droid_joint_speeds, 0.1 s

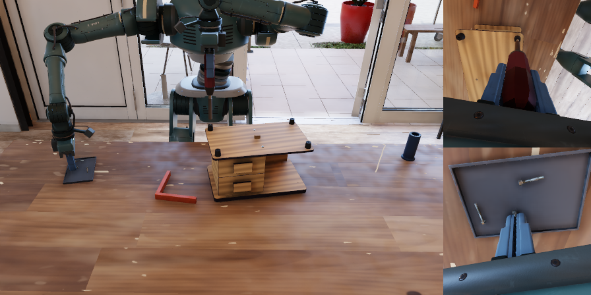R joints 68 74 -104 88 -95 55 -93, 385 -471 15, 0 0 -100, 94 34 0, 2. L joints 102 19 -79 101 -76 103 -5, 386 20 369, 0 0 -100, -100 0 0, 31. Torso joints 426. Base. Camera 1442 70 753, -85 -1 -53, -2 100 0

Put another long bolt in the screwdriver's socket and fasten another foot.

[0.09, 0.10, 0.05, 0.13, -0.02, 0.13, 0.02, 1.00, -0.05, 0.17, 0.14, 0.15, 0.03, -0.14, 0.01, 1.00, 0.000, 0.000, 0.000, 0.00]
